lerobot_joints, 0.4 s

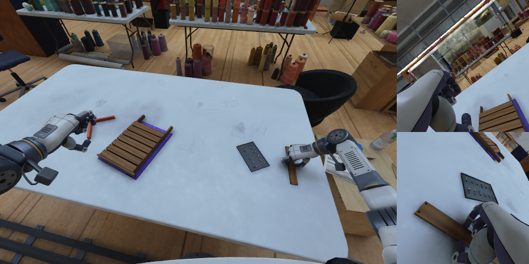R joints 22 45 -14 58 85 -82 -95, 492 -448 -1, 0 0 -100, 26 97 0, 15, tips 17 26 106, 17 67 107, 6 45 63, -10 43 56, -22 42 51. L joints -23 55 24 137 53 -39 11, 469 300 301, 54 -20 -82, -77 28 -57, 27, tips 16 -18 106, 16 -76 107, 6 -43 75, -10 -40 66, -21 -39 59. Torso joints 738. Base. Head -3 49. Camera 128 -4 686, 65 -3 -76, -5 -100 0
{"right_j1.pos": 22.3, "right_j2.pos": 45.3, "right_j3.pos": -13.9, "right_j4.pos": 57.7, "right_j5.pos": 85.0, "right_j6.pos": -81.8, "right_j7.pos": -95.0, "right_grip.pos": 16, "right_thumb_x.pos": 17.0, "right_thumb_y.pos": 26.1, "right_thumb_z.pos": 106.4, "right_index_x.pos": 17.2, "right_index_y.pos": 67.4, "right_index_z.pos": 107.4, "right_middle_x.pos": 6.3, "right_middle_y.pos": 44.9, "right_middle_z.pos": 62.9, "right_ring_x.pos": -10.1, "right_ring_y.pos": 43.4, "right_ring_z.pos": 55.8, "right_little_x.pos": -21.9, "right_little_y.pos": 42.3, "right_little_z.pos": 50.8, "left_j1.pos": -23.4, "left_j2.pos": 54.8, "left_j3.pos": 24.0, "left_j4.pos": 136.9, "left_j5.pos": 53.1, "left_j6.pos": -39.0, "left_j7.pos": 11.2, "left_grip.pos": 28, "left_thumb_x.pos": 16.2, "left_thumb_y.pos": -17.8, "left_thumb_z.pos": 106.3, "left_index_x.pos": 16.2, "left_index_y.pos": -75.7, "left_index_z.pos": 107.5, "left_middle_x.pos": 6.3, "left_middle_y.pos": -43.1, "left_middle_z.pos": 74.5, "left_ring_x.pos": -9.8, "left_ring_y.pos": -39.9, "left_ring_z.pos": 65.7, "left_little_x.pos": -21.4, "left_little_y.pos": -39.1, "left_little_z.pos": 59.4, "t1.pos": 737.7, "forward.pos": 0.0, "left.pos": 0.0, "turn_left.pos": 0.0, "pan.pos": -2.7, "tilt.pos": 49.4}

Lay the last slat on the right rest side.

{"right_j1.pos": 20.2, "right_j2.pos": 48.6, "right_j3.pos": -11.4, "right_j4.pos": 67.5, "right_j5.pos": 86.2, "right_j6.pos": -83.0, "right_j7.pos": -85.5, "right_grip.pos": 0, "right_thumb_x.pos": 18.1, "right_thumb_y.pos": 34.9, "right_thumb_z.pos": 103.7, "right_index_x.pos": 18.3, "right_index_y.pos": 58.7, "right_index_z.pos": 104.0, "right_middle_x.pos": 6.3, "right_middle_y.pos": 44.9, "right_middle_z.pos": 62.8, "right_ring_x.pos": -10.2, "right_ring_y.pos": 43.7, "right_ring_z.pos": 55.5, "right_little_x.pos": -21.5, "right_little_y.pos": 42.3, "right_little_z.pos": 50.9, "left_j1.pos": -23.3, "left_j2.pos": 54.8, "left_j3.pos": 23.9, "left_j4.pos": 136.8, "left_j5.pos": 53.0, "left_j6.pos": -39.0, "left_j7.pos": 11.3, "left_grip.pos": 28, "left_thumb_x.pos": 16.1, "left_thumb_y.pos": -17.8, "left_thumb_z.pos": 106.3, "left_index_x.pos": 15.9, "left_index_y.pos": -75.8, "left_index_z.pos": 107.5, "left_middle_x.pos": 6.3, "left_middle_y.pos": -43.2, "left_middle_z.pos": 73.8, "left_ring_x.pos": -9.8, "left_ring_y.pos": -39.9, "left_ring_z.pos": 65.8, "left_little_x.pos": -21.1, "left_little_y.pos": -39.5, "left_little_z.pos": 59.3, "t1.pos": 737.8, "forward.pos": 0.1, "left.pos": 0.1, "turn_left.pos": 0.0, "pan.pos": -2.7, "tilt.pos": 49.4}
